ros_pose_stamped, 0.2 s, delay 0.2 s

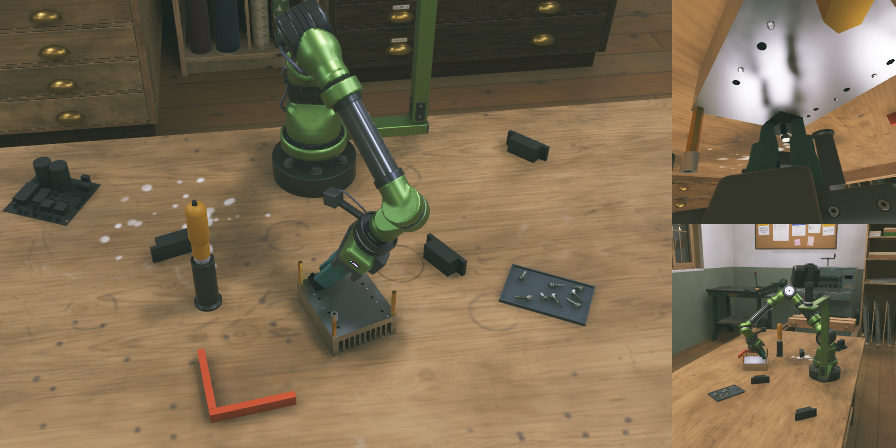R 370 -19 72, -26 -51 -82, 90 -44 -1, 16. Camera 1372 -139 1070, -74 10 -66, 13 99 0
pose: {position: {x: 0.3700, y: -0.0193, z: 0.0721}, orientation: {x: 0.809, y: 0.504, z: -0.258, w: 0.155}}
gripper: {position: 0.0157}

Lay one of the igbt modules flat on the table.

pose: {position: {x: 0.3712, y: -0.0168, z: 0.0817}, orientation: {x: 0.809, y: 0.504, z: -0.258, w: 0.155}}
